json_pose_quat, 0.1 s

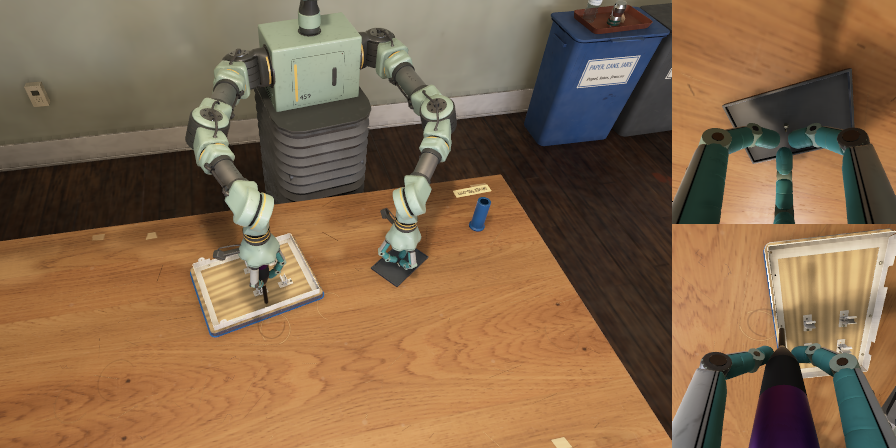R 644 -324 161, -4 0 -100, -85 52 3, 24, tips 0 -22 144, 17 8 144, -17 8 144. L 616 68 27, 0 0 -100, -66 75 0, 12, tips 0 14 133, 12 -7 133, -12 -7 132. Base. Camera 1419 -430 1165, -64 24 -73, 34 94 2
{"right": {"position": [0.644, -0.324, 0.161], "rotation": [0.016, 0.491, -0.871, -0.010], "gripper": 0.024, "thumb": [0.000, -0.022, 0.144], "index": [0.017, 0.008, 0.144], "middle": [-0.017, 0.008, 0.144]}, "left": {"position": [0.616, 0.068, 0.027], "rotation": [0.001, 0.352, -0.936, 0.001], "gripper": 0.012, "thumb": [0.000, 0.014, 0.133], "index": [0.012, -0.007, 0.133], "middle": [-0.012, -0.007, 0.132]}, "base": [0.000, 0.000, 0.000]}

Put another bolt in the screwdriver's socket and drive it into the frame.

{"right": {"position": [0.643, -0.323, 0.159], "gripper": 0.009, "thumb": [0.002, 0.003, 0.130], "index": [-0.014, -0.013, 0.116], "middle": [0.006, -0.005, 0.128]}, "left": {"rotation": [0.000, 0.352, -0.936, 0.001], "gripper": 0.011}}
